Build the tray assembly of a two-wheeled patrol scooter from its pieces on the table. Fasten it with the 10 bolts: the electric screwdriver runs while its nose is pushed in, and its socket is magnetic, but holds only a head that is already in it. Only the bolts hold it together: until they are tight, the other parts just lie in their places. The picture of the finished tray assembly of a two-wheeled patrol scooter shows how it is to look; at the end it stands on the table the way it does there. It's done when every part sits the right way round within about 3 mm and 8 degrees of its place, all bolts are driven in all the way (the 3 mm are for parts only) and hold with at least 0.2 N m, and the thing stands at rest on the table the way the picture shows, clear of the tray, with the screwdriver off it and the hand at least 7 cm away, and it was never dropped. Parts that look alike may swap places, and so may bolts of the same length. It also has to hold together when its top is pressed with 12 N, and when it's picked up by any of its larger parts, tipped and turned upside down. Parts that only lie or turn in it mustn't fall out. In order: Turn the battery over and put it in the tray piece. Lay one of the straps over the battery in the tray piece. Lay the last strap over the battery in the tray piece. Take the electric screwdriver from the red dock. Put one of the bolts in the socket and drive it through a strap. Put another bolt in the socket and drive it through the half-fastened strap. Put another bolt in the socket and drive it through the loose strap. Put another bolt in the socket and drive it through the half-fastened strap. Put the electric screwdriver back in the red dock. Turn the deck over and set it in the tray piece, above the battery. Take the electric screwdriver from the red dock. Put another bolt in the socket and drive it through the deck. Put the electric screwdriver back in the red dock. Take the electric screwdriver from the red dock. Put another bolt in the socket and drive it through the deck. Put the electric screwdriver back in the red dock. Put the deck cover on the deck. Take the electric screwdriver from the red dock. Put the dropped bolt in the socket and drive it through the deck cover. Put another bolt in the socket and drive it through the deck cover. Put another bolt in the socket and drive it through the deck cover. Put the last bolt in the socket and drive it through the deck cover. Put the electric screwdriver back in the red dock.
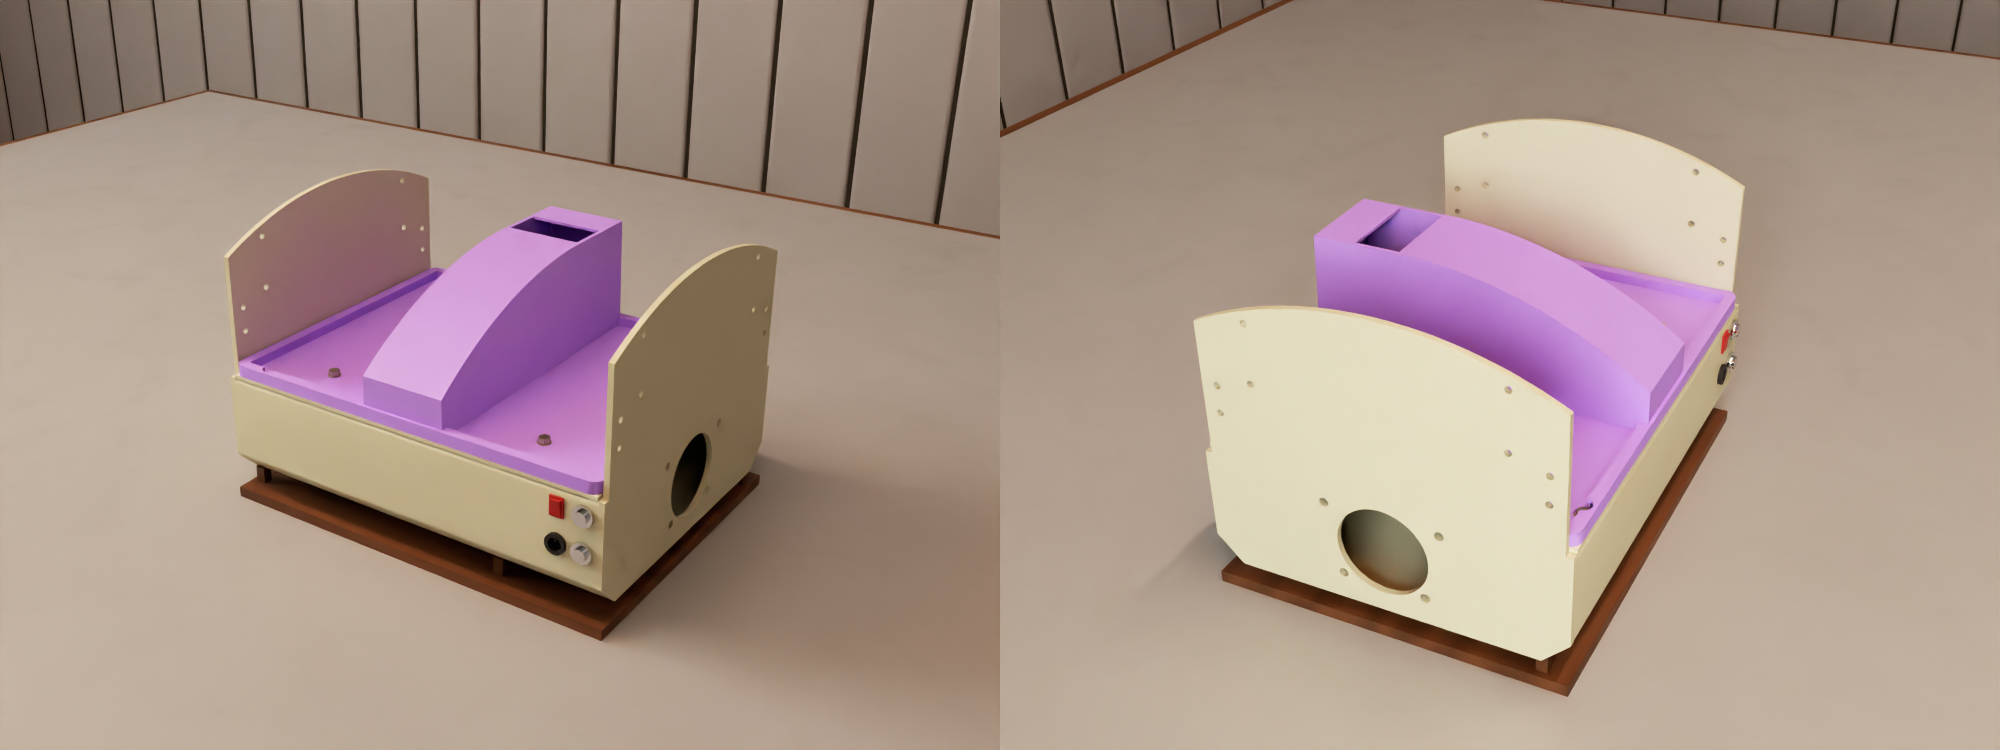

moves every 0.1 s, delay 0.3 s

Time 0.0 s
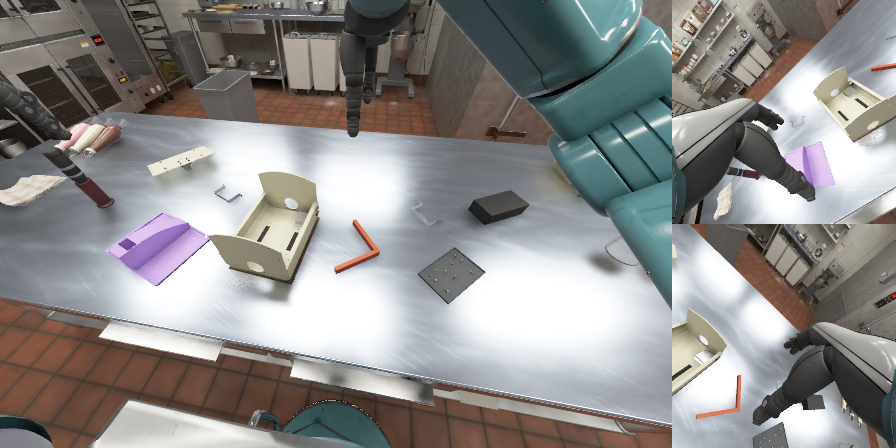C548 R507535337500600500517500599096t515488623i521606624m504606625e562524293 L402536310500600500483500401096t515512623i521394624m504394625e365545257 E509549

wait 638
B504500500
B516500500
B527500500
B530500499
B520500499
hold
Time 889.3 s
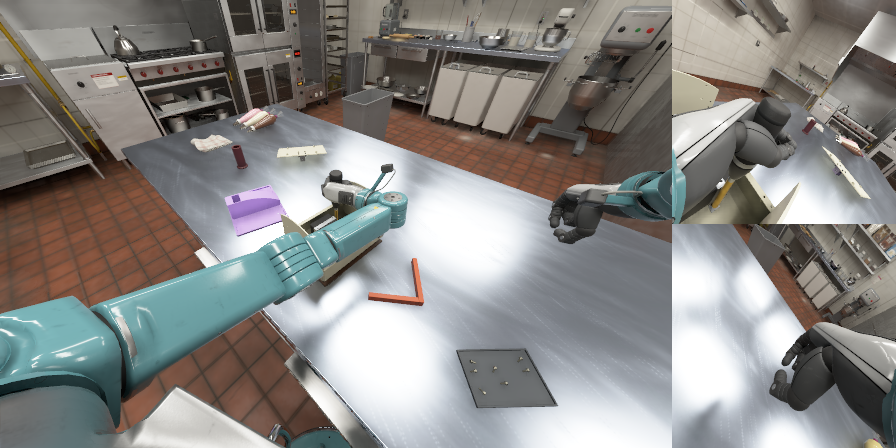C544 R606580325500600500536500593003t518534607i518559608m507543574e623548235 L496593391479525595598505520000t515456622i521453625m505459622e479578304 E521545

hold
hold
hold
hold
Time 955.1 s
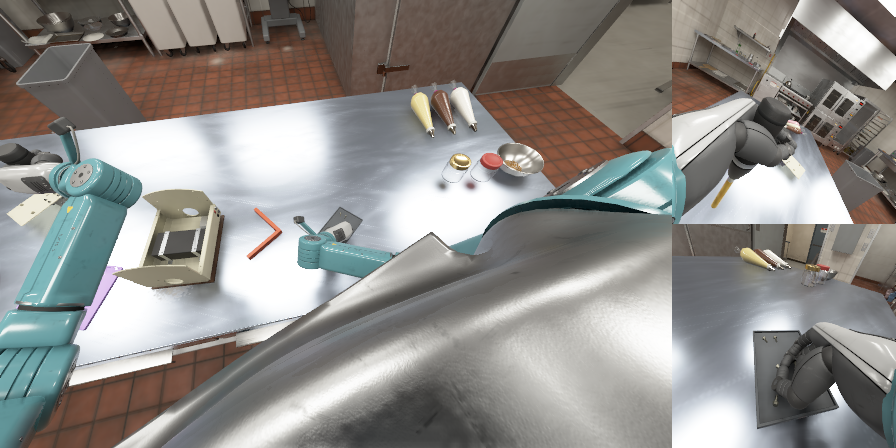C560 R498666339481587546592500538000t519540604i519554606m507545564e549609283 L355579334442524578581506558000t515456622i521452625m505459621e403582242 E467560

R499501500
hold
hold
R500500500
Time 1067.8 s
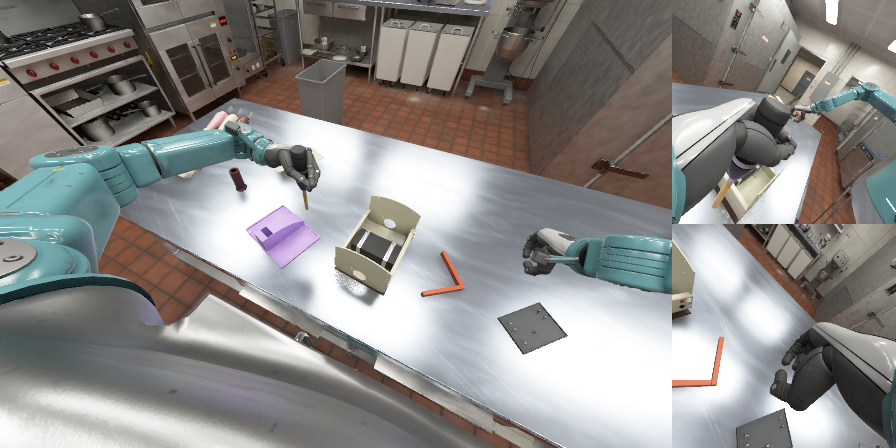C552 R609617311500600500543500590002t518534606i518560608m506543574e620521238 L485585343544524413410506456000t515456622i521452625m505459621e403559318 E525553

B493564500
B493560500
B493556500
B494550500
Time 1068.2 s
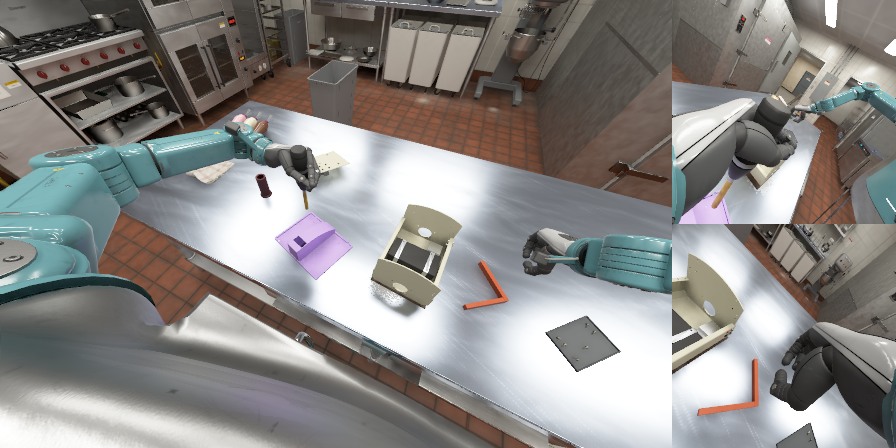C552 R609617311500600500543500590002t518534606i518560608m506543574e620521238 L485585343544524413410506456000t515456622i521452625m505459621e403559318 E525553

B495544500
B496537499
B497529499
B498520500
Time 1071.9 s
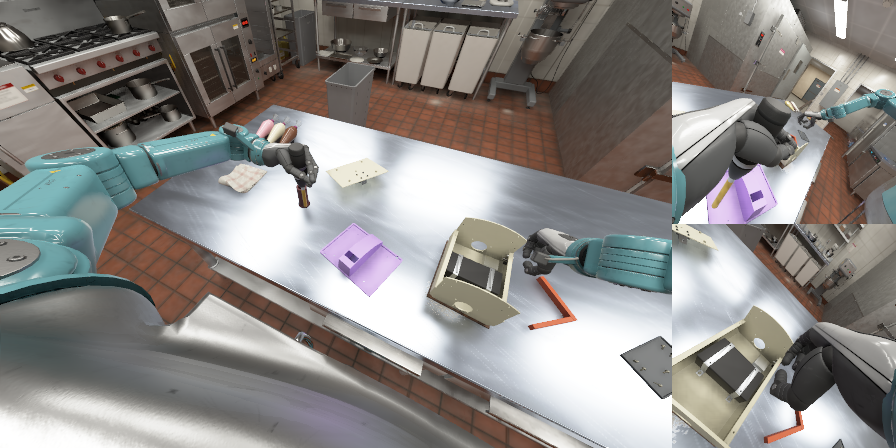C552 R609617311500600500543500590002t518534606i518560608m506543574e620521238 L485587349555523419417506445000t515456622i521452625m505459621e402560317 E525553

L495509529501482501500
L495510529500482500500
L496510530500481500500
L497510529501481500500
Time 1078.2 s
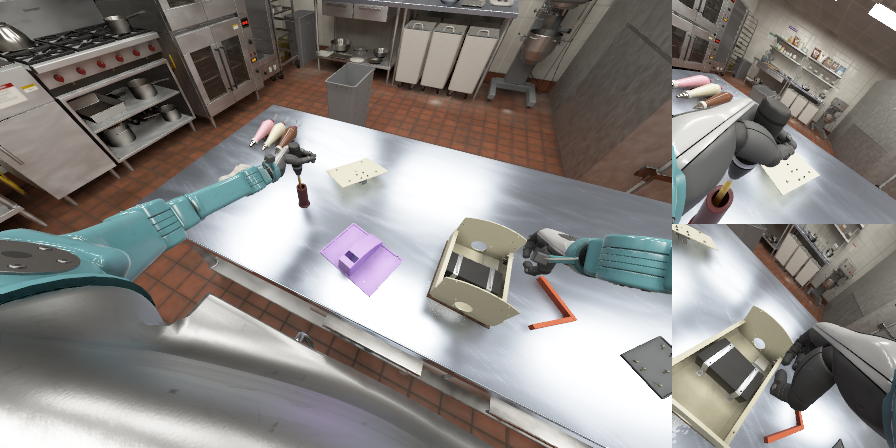C552 R609617311500600500543500590002t518534606i518560608m506543574e620521238 L480617408594524523522505403000t515456622i521452625m505459621e415584311 E525553

L501510500
hold
hold
hold
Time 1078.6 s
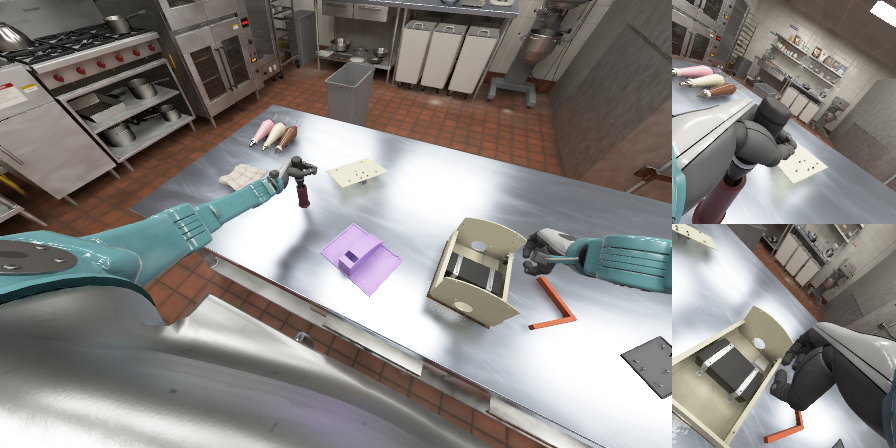C552 R609617311500600500543500590002t518534606i518560608m506543574e620521238 L480629408594524523522505403000t515456622i521452625m505459621e425587312 E525553

hold
hold
L500500500
L500502500
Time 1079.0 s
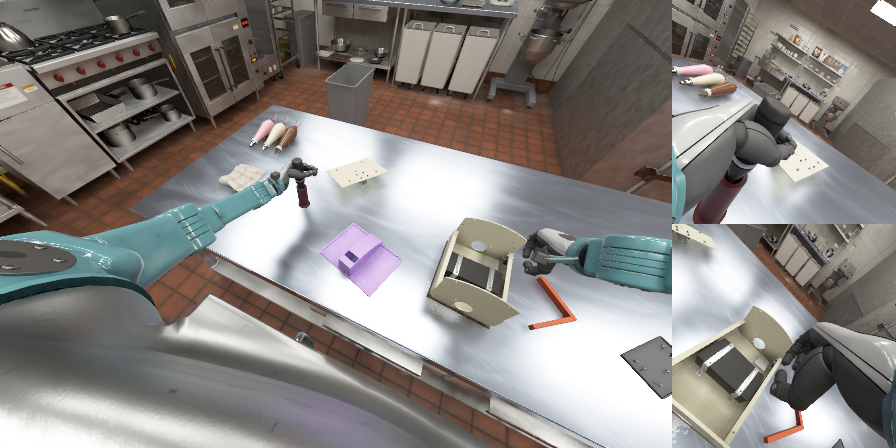C552 R609617311500600500543500590002t518534606i518560608m506543574e620521238 L480629408594524523522505403000t515456622i521452625m505459621e426588312 E525553

L500503501
L500504501
L500504500
L500504500
L500504501
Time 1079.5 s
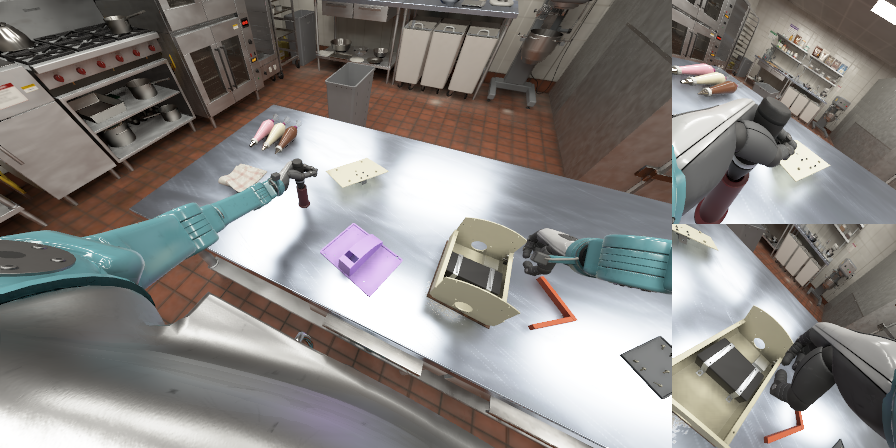C552 R609617311500600500543500590002t518534606i518560608m506543574e620521238 L480630408594524523522505403000t515456622i521452625m505459621e427588312 E525553

L500505501
L500506501
L500505500
L499499499
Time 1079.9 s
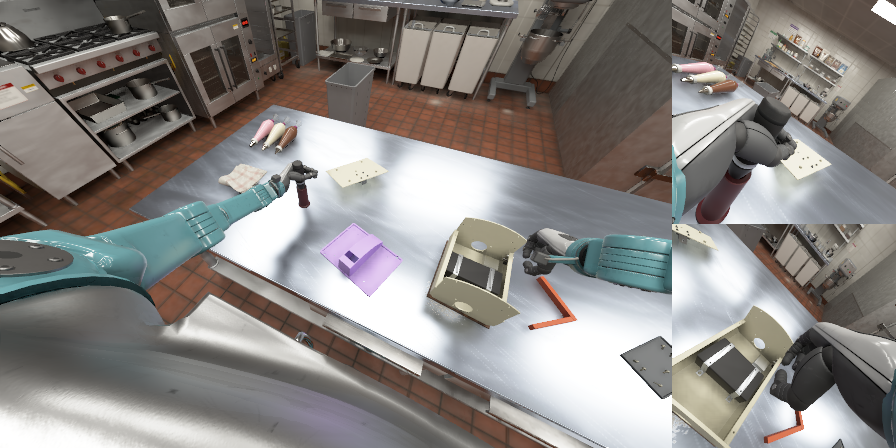C552 R609617311500600500543500590002t518534606i518560608m506543574e620521238 L480633408594524523522505403000t515456622i521452625m505459621e430588313 E525553

hold
hold
hold
hold
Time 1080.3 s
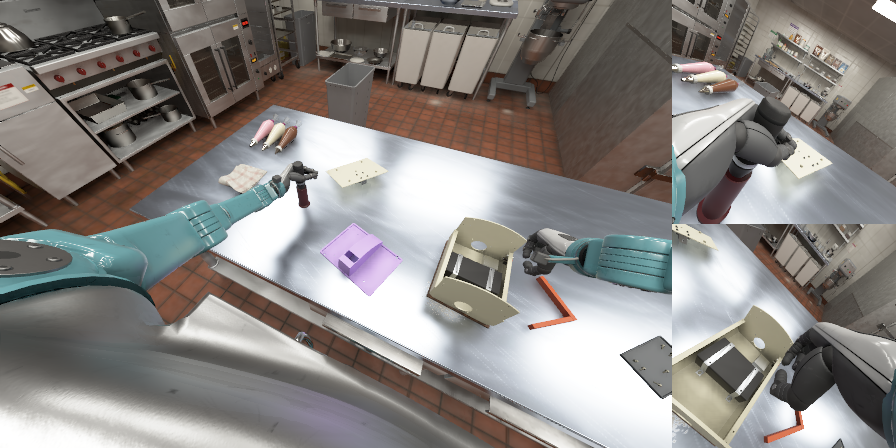C552 R609617311500600500543500590002t518534606i518560608m506543574e620521238 L480633408594525523522505403000t515456622i521452625m505459621e431587314 E525553

hold
hold
hold
L500500501500500500500t507484493i497519490m500503498
Lt501500500i500501500m500501500
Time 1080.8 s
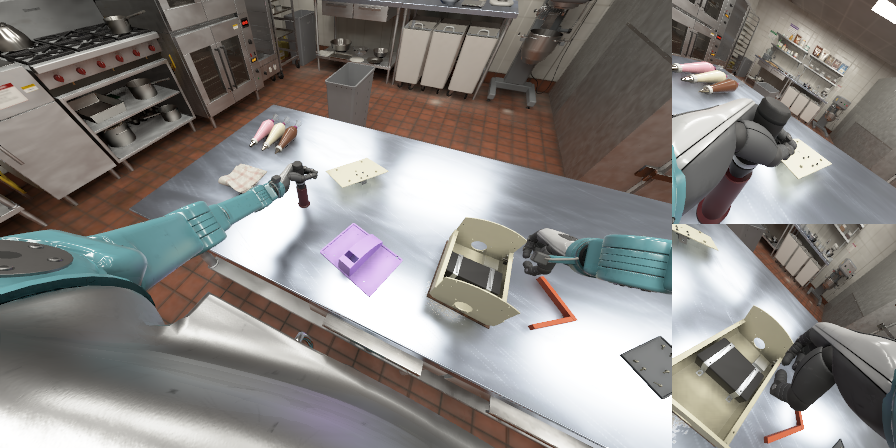C552 R609617311500600500543500590002t518534606i518560608m506543574e620521238 L480633408594524523522505403000t515456622i521452625m505459621e430588313 E525553

Lt500501500i500499500m500499500
L500500500t499501500i499500499m500498500
Lt499502500i499500499m500497500
Lt499503500i499500499m500496500
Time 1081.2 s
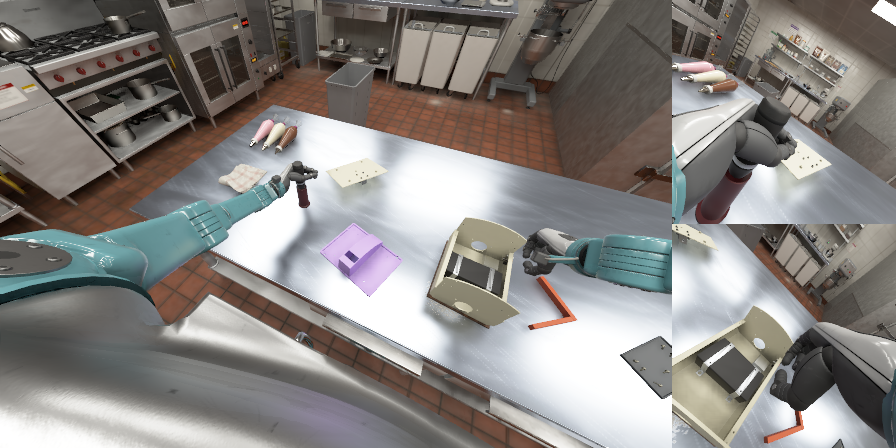C552 R609617311500600500543500590002t518534606i518560608m506543574e620521238 L480633408594524523522505403000t516456622i522450625m505459621e431587314 E525553

Lt499512502i500490500m500486503
Lt499522502i500483499m499481504
Lt498531501i500480499m499478504
Lt500524501i500482500m499480502
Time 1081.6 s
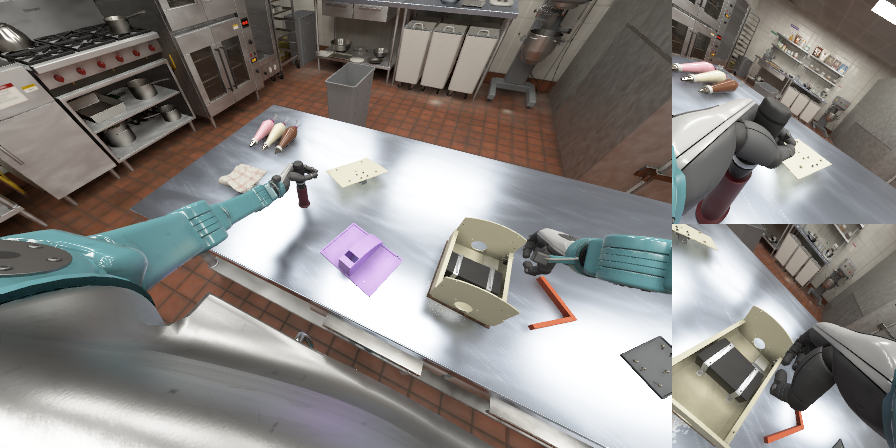C552 R609617311500600500543500590002t518534606i518560608m506543574e620521238 L480633408594524523522505403000t516457622i522447626m505457621e431588314 E525553

Lt500517501i500484501m500478501
Lt500514500i500484500m500477500
Lt500515500i500484500m500479500
Lt500516499i500483500m500481500
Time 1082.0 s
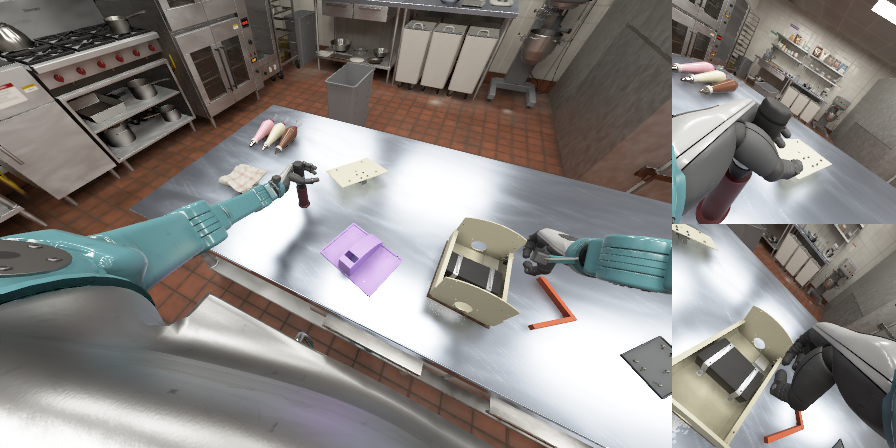C552 R609617311500600500543500590002t518534606i518560608m506543574e620521238 L480633408594524523522505403040t515485624i522426625m504433625e431587314 E525553

Lt500514499i500485500m500484500
Lt500507499
Lt500502500
hold
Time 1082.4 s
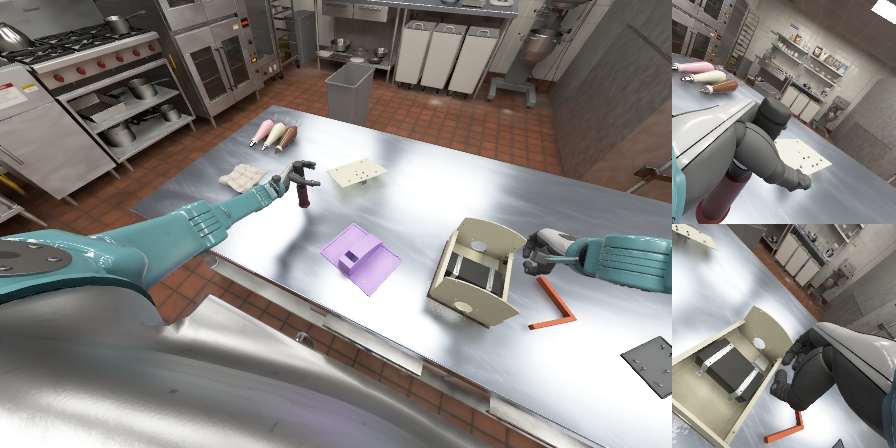C552 R609617311500600500543500590002t518534606i518560608m506543574e620521238 L480633408594524523522505403084t515504624i522405626m504406626e431587314 E525553

hold
hold
hold
hold
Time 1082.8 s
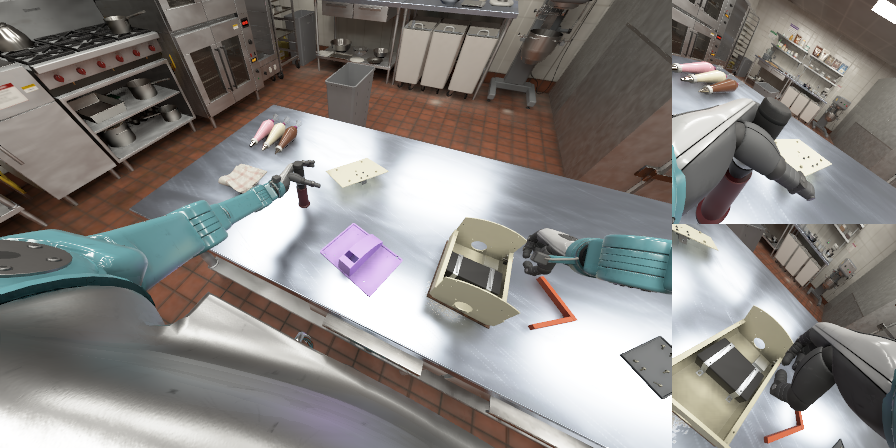C552 R609617311500600500543500590002t518534606i518560608m506543574e620521238 L480633408594524523522505403096t515510624i522396625m504396625e431587314 E525553

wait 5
L498500500
L490498498
L481497496
L473497493
L467497492
L462497493
L461495495
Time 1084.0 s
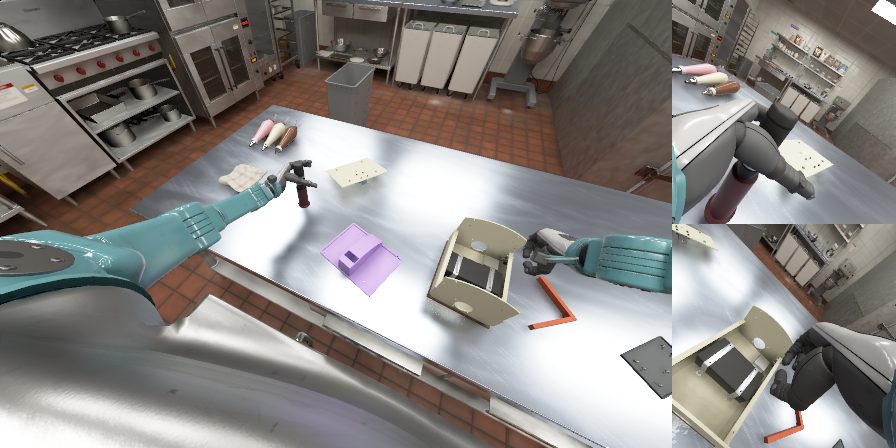C552 R609617311500600500543500590002t518534606i518560608m506543574e620521238 L476632407594524523522505403096t515510624i522396625m504396625e427587313 E525553

L465491494
L473485494
L483473497
L492465499
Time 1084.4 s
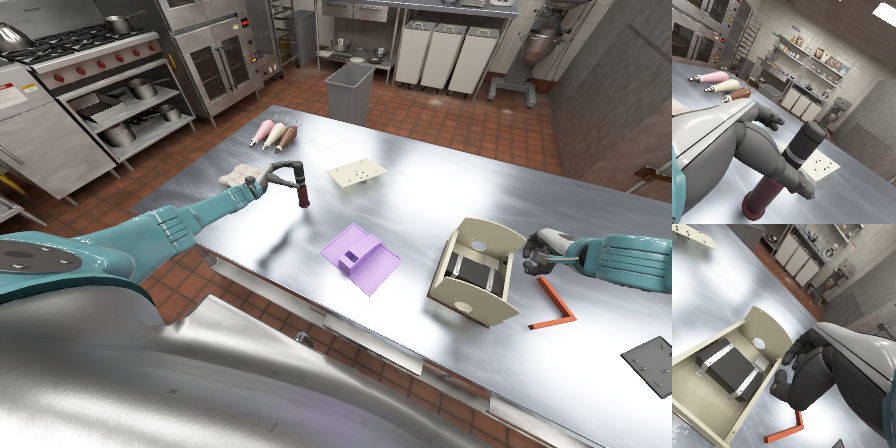C552 R609617311500600500543500590002t518534606i518560608m506543574e620521238 L463631405594524523522505403096t515510624i522396625m504396625e416586310 E525553

L497468499
L499477500
L499489500
L500497500
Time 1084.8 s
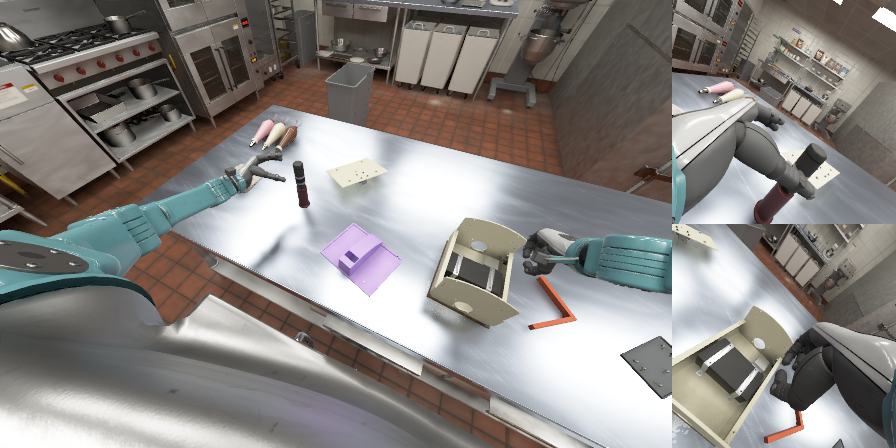C552 R609617311500600500543500590002t518534606i518560608m506543574e620521238 L452620403594524523522505403096t515510624i522396625m504396625e403580306 E525553

hold
hold
hold
hold
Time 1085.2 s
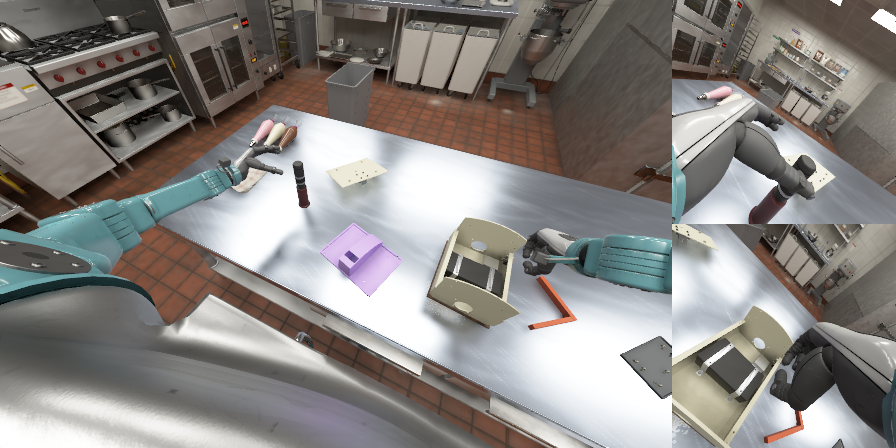C552 R609617311500600500543500590002t518534606i518560608m506543574e620521238 L452614403594524523522505403096t515510624i522396625m504396625e399577305 E525553

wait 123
R500492500 L501492500499501503500
R500481500e503494490 L503482499498502508500
R500476500e505495486 L514481491497504513500
R499479501e504497488 L528488480497505518500
R499487502 L533493476497505518500
R499495501 L531496478497505515500
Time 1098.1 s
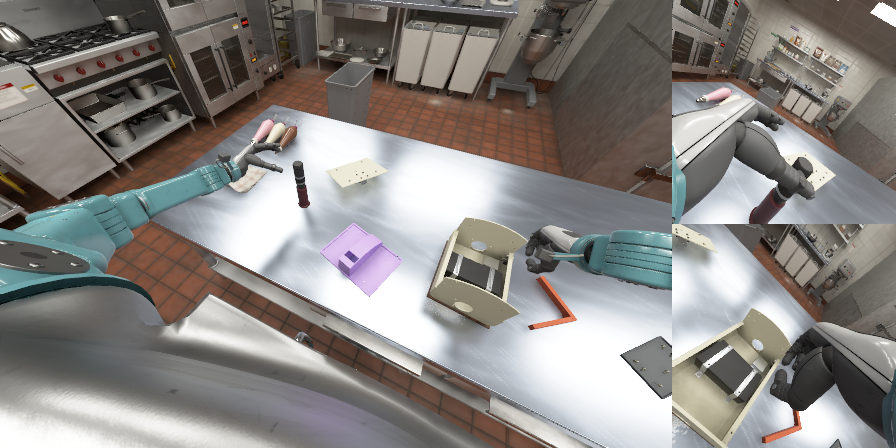C552 R609614311500600500543500590002t518534606i518560608m506543574e621520236 L453611403593529521521505402096t515510624i522396625m504396625e396572305 E525553

R500498501 L528496481498504513500
L527498480498504514500
L529501478498504516500e508474515
L532504477498505518500
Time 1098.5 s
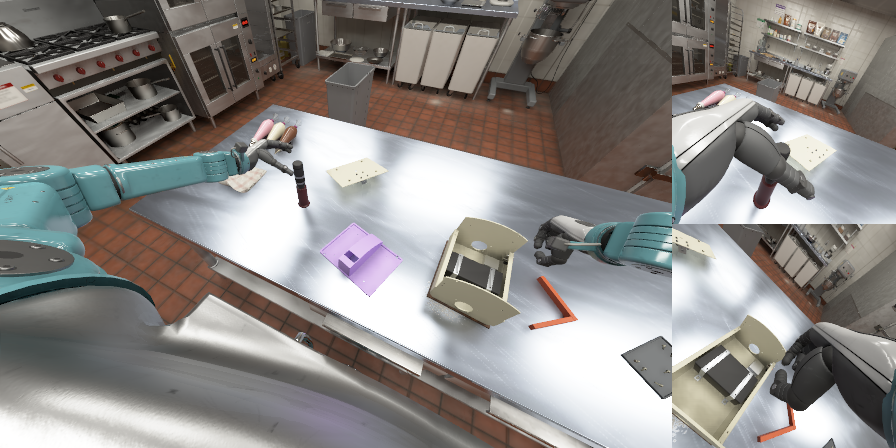C552 R608607311500600500543500590002t518534606i518560608m506543574e621518233 L465607394584552513512505401096t515510624i522396625m504396625e391558308 E525553

L537512473497506520500
L539519471498506521500
L540524471499506521500
L539526473500506521500
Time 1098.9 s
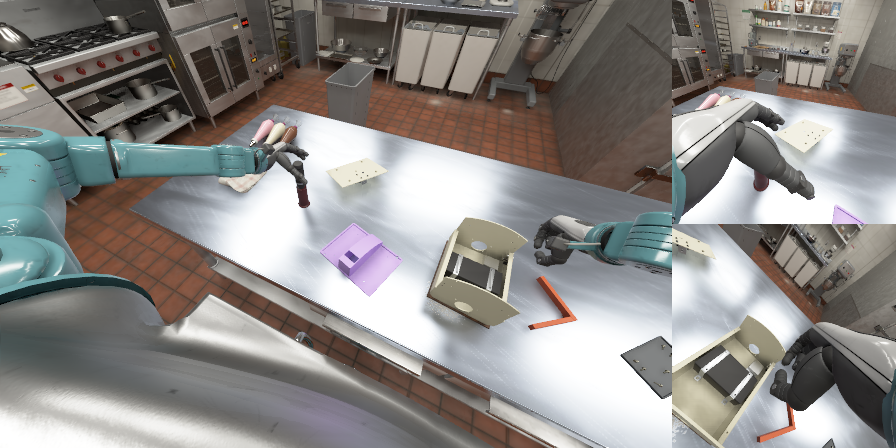C552 R609607311500600500543500590002t518534606i518560608m506543574e621518233 L477608385571570508506505400096t515510624i522396625m504396625e394548314 E525553

L536523475501506521500
L533521476501506521500e545503522
L529518481500505519500
L525515486500504517500
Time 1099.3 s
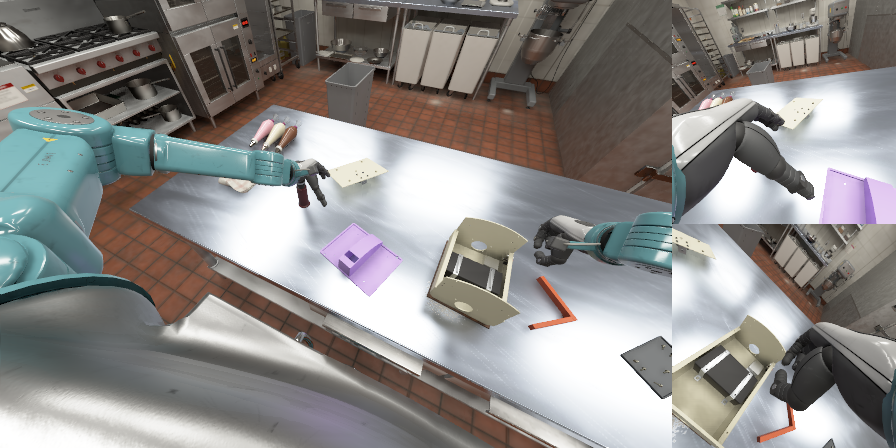C552 R609607311500600500543500590002t518534606i518560608m506543574e621518233 L493618372547588501496504400096t515510624i522396625m504396625e406549323 E525553

L517510492500504515500
L509504497500504513500
L502498503501503510500
L495493508501502508500
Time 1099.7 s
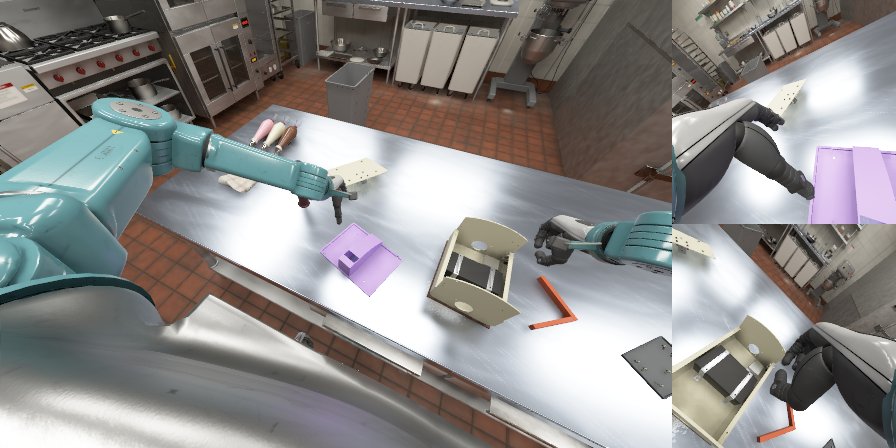C552 R608607311500600500543500590002t518534606i518560608m506543574e621518233 L504627363520598500487502401096t515510624i522396625m504396625e425550331 E525553

L487488515500501506500e497486501
L481483520500501504500
L474477524
L469474527
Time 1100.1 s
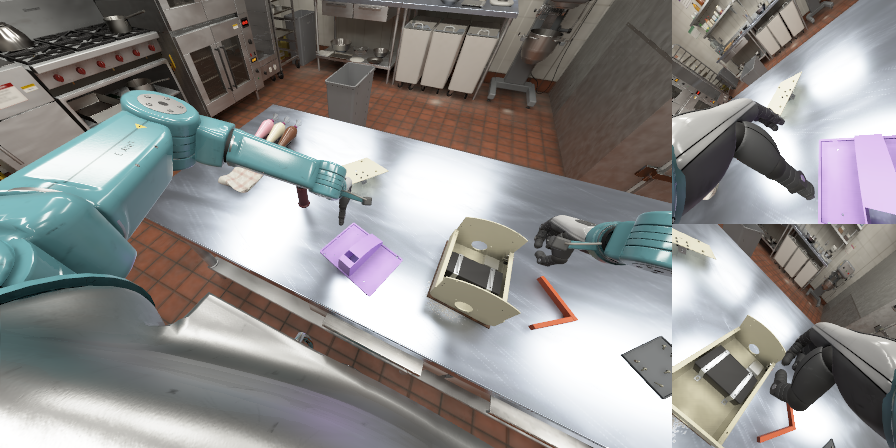C552 R608607311500600500543500590002t518534606i518560608m506543574e621518233 L505626364504600500483501402096t515510624i522396625m504396625e432548333 E525553

L467473529e474483493
L466475529
L466480530
L466486531
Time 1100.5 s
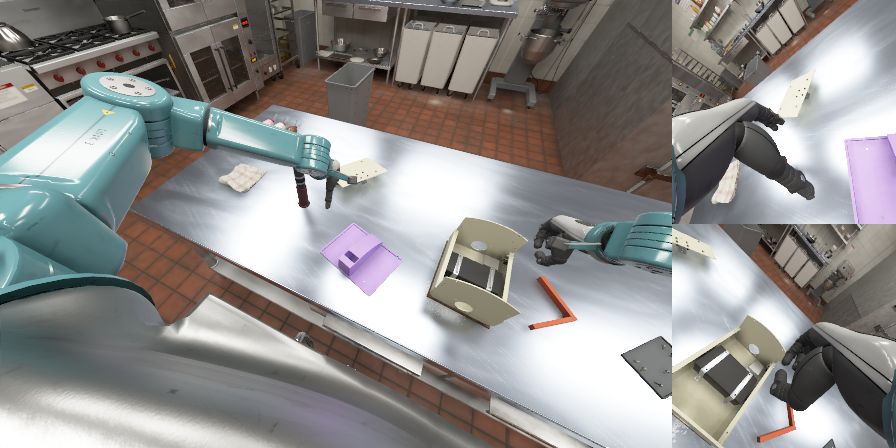C552 R609607311500600500543500590002t518534606i518560608m506543574e621518233 L494618374500600500482500402096t515510624i522396625m504396625e424541331 E525553

L465491532
L463495533e491497496
L462498534
L464498533
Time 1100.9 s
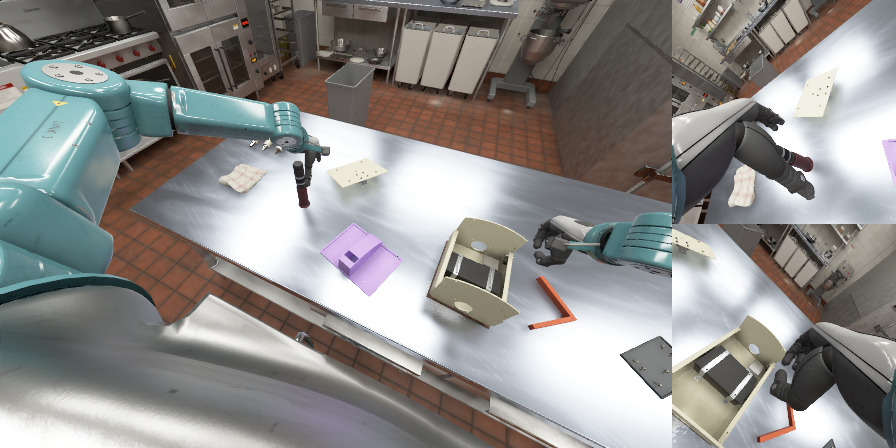C552 R609608312500600500543500590002t518534606i518560608m506543574e621518233 L482610386500600500482500402096t515510624i522396625m504396625e415537328 E525553

L473500526
L483500517
L492500508
hold
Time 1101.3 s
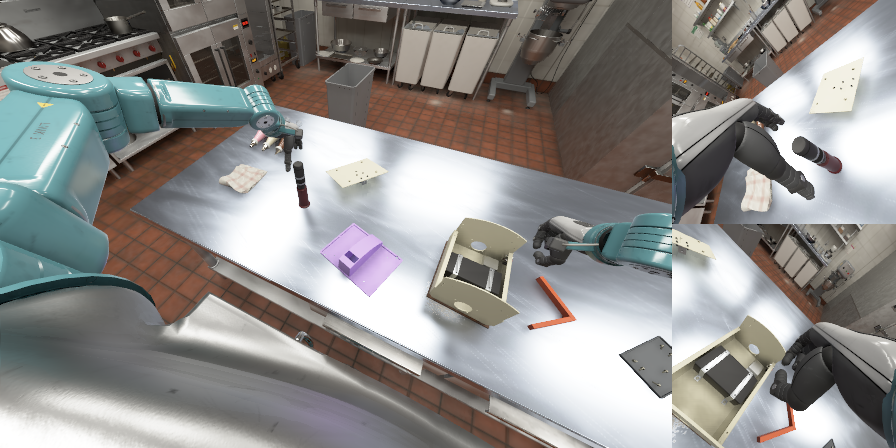C552 R609608312500600500543500590002t518534606i518560608m506543574e621519233 L464608402501600500482500402096t515510624i522396625m504396625e412537327 E525553

hold
hold
hold
hold
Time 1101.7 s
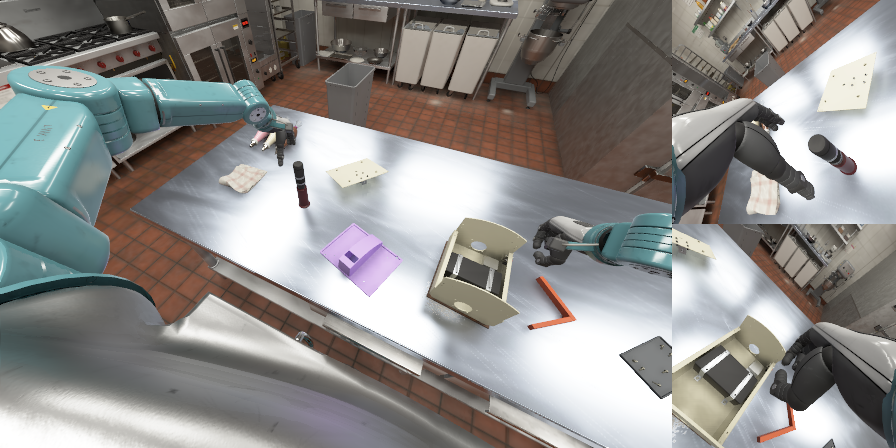C552 R609608312500600500543500590002t518534606i518560608m506543574e621519233 L460608406501600500482500402096t515510624i522396625m504396625e412538327 E525553

hold
B503506506
B508516516
B514529528
L497503503499500500500 B518540538
B522548546
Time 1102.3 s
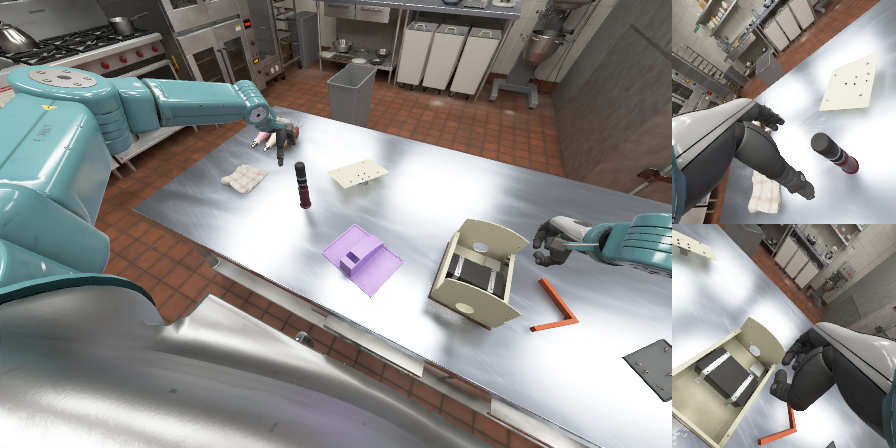C552 R608608312500600501543500590002t518534606i518560608m506543574e621519234 L460608406500600500482500402096t515510624i522396625m504396625e412538328 E525553

B524553550
B524555552
B524554552
B522550548
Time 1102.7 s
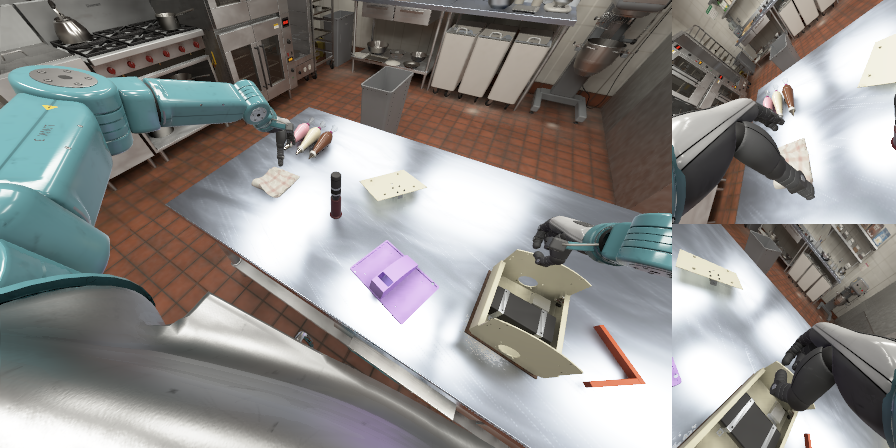C552 R608608312500600500543500590002t518534606i518560608m506543574e623519228 L460608406500600500482500402096t515510624i522396625m504396625e416538326 E525553

B519542541
B515532531
B510520520
B504509509
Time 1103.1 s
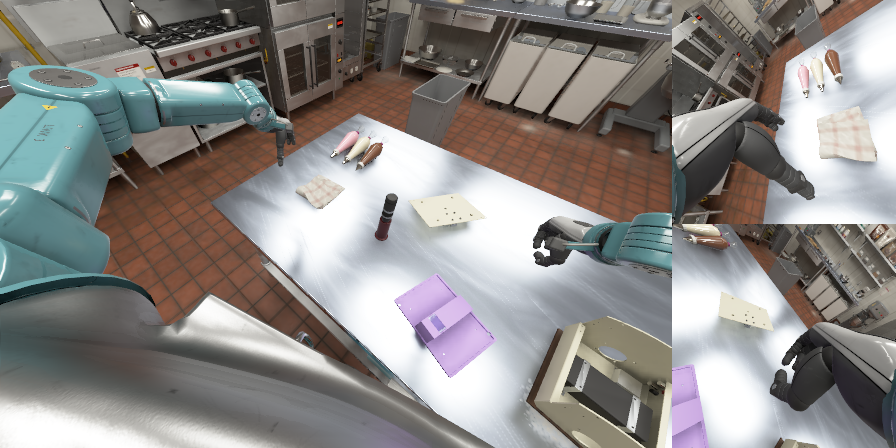C552 R609608311500600500543500590002t518534606i518560608m506543574e624519228 L460608406500600499482500402096t515510624i522396625m504396625e416538326 E525553

hold
hold
hold
hold
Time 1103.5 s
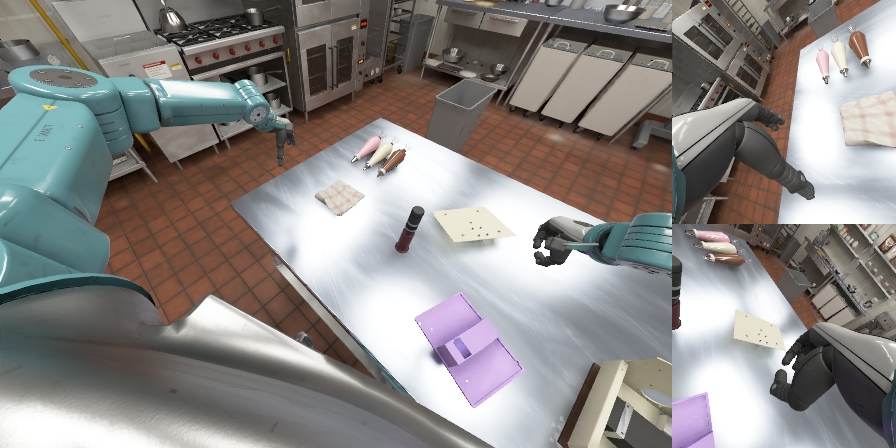C552 R609608311500600500543500590002t518534606i518560608m506543574e622519233 L460608406501600499482499402096t515510624i522396625m504396625e413538327 E525553

hold
hold
hold
hold
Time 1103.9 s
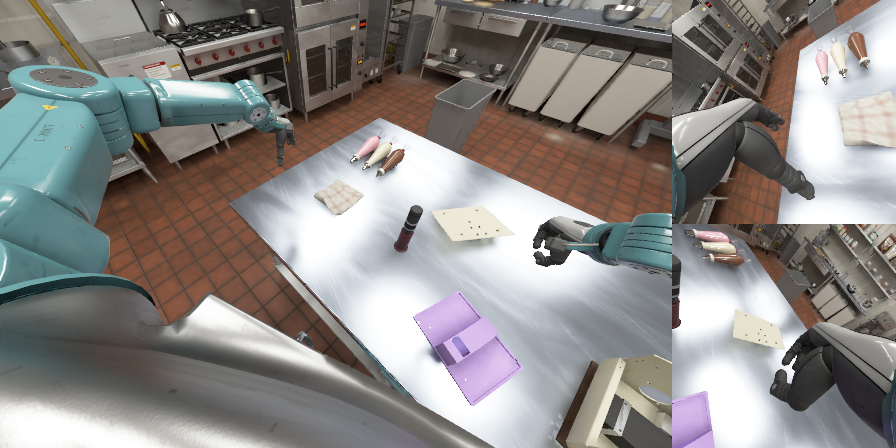C552 R609608312500600500543500590002t518534606i518560608m506543574e622519233 L460608406500600500482500402096t515510624i522396625m504396625e413538327 E525553

hold
hold
hold
hold
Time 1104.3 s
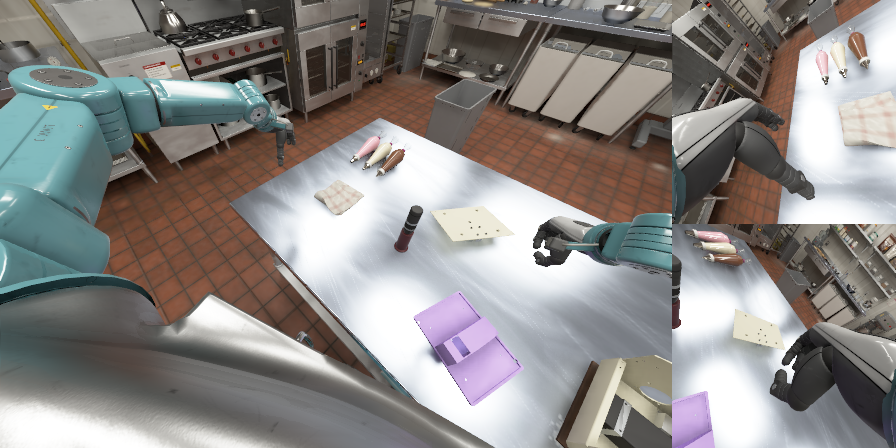C552 R609608312500600500543500590002t518534606i518560608m506543574e621519233 L460608406500600500482500402096t515510624i522396625m504396625e412538327 E525553

hold
R500499500 L500499500
hold
Le497505500
hold
Re501506496 L500500500e495509500
Le495510500
R500500499 Le494513500
